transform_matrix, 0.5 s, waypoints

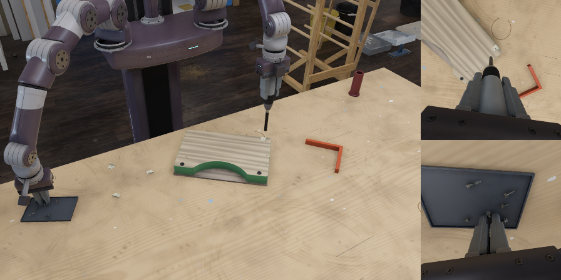R 355 -547 18, -20 4 -98, -20 -98 0, 8. L 469 189 251, 0 0 -100, 1 100 0, 32. Base. Camera 1328 -461 899, -70 36 -62, 46 89 -1
right matrix: 0.958 -0.204 -0.203 0.355 -0.200 -0.979 0.040 -0.547 -0.207 0.002 -0.978 0.018; gripper: 0.008
left matrix: -1.000 0.010 0.000 0.469 0.010 1.000 -0.002 0.189 0.000 -0.002 -1.000 0.251; gripper: 0.032
base: 0.000 0.000 0.000

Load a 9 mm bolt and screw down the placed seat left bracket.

right matrix: 0.958 -0.204 -0.203 0.355 -0.200 -0.979 0.041 -0.547 -0.207 0.001 -0.978 0.021; gripper: 0.000
left matrix: -1.000 0.010 0.007 0.469 0.010 1.000 -0.016 0.185 -0.007 -0.016 -1.000 0.252; gripper: 0.022
